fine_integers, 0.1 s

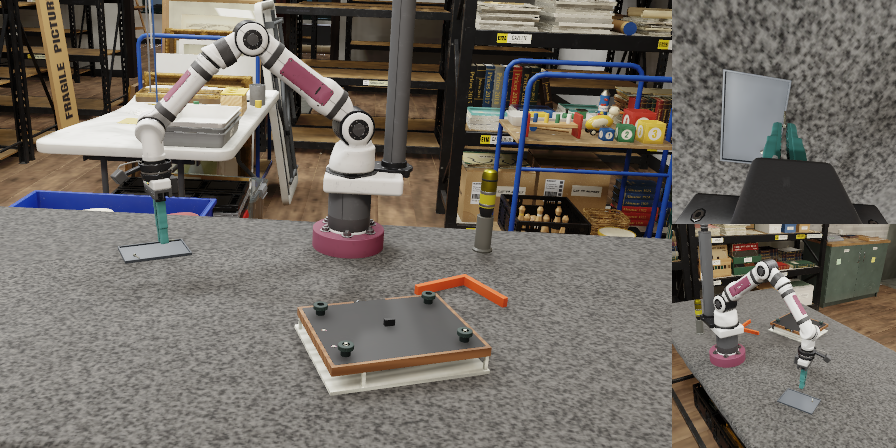R 137 -406 50, 1 6 -100, 85 53 5, 6. Camera 1596 27 608, -94 -3 -33, -5 100 4
13710,-40637,5036,-15077,-27328,-997,605

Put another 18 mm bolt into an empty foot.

15386,-36799,6025,-13287,-28403,-2705,6
